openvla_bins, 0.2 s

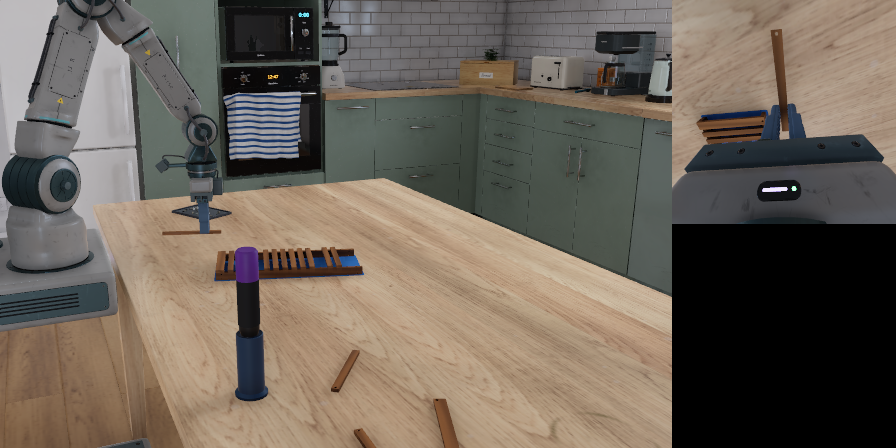R -301 7 1638, 0 96 27, -11 -27 96, 11. Base. Camera 513, 0 -96 -27

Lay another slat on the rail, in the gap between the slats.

143 127 114 128 173 141 21 128 128 128
